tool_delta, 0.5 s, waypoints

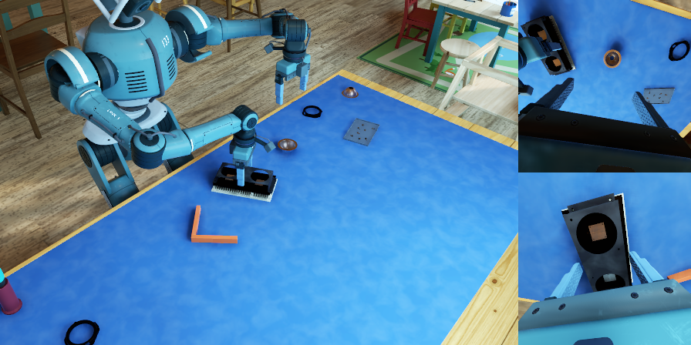R -30 999 1166, 0 100 0, -24 0 -97, 85. L 114 799 1321, 0 100 0, 68 0 73, 106. Base. Camera 1056, 1 65 76, 100 -2 0

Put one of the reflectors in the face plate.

R495509460500500500500 L508511554500500500433 B500500500
